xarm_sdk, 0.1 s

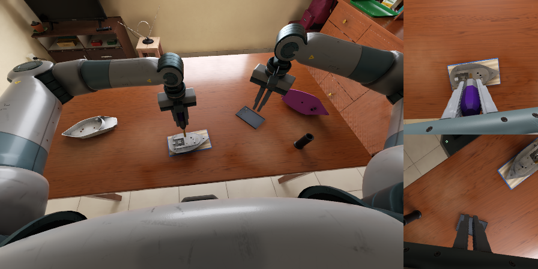R 507 -282 219, 0 0 -100, 65 76 0, 9. L 495 43 168, 0 -1 -100, 12 -99 1, 29. Base. Camera 123 -8 690, 50 -5 -86, -9 -100 0
right.set_servo_cartesian([506.8, -282.5, 219.0, 180.0, 0.0, 139.8])
right.set_gripper_position(61)
left.set_servo_cartesian([495.1, 43.4, 167.8, 179.7, -0.1, 6.9])
left.set_gripper_position(193)
base.move(0.0, 0.0, 0.0)

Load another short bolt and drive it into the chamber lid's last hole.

right.set_servo_cartesian([506.8, -282.5, 219.1, 180.0, 0.0, 139.8])
right.set_gripper_position(64)
left.set_servo_cartesian([495.2, 42.7, 162.9, 179.6, -0.1, 6.9])
left.set_gripper_position(126)
base.move(0.0, 0.1, 0.0)
